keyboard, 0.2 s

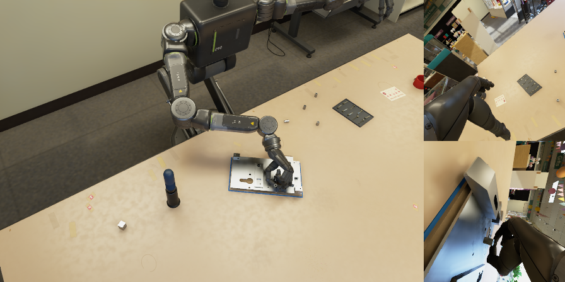R 224 1028 639, -36 62 -70, 89 -1 -46, 1, tips 19 34 106, 19 56 108, 7 44 68, -10 41 61, -21 40 55. L 623 690 1244, 0 100 0, -54 0 84, 96, tips 15 12 123, 21 -106 124, 4 -106 125, -13 -107 122, -28 -104 102. Base. Camera 1057, 0 77 64, 100 0 0

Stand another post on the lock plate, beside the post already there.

R> f1 x1 thumb 0 -2 1 index 0 3 1
